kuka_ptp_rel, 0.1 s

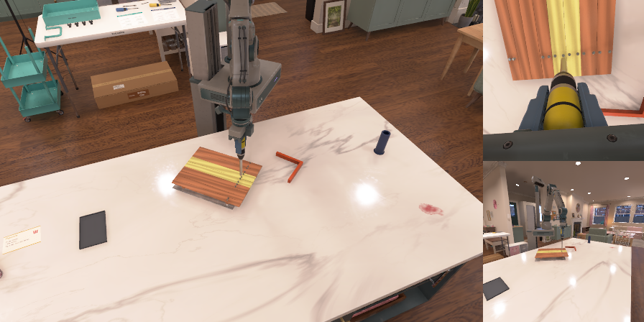R joints 70 31 3 110 -4 39 -65, 241 -441 223, -2 0 -100, -2 100 0, 32. Torso joints 600. Base. Camera 631 -1258 1047, -30 64 -70, 91 42 -1

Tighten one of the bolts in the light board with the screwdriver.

PTP_REL {A1 0.09, A2 0.42, A3 -0.09, A4 0.35, A5 -0.05, A6 -0.81, A7 -0.12}
GRIP(21.7)
